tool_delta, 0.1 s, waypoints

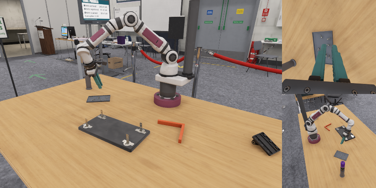R -245 348 995, 19 90 38, -4 40 -92, 13. Camera 1232, 0 38 93, 100 0 0

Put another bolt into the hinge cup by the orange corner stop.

R495493506494498509500
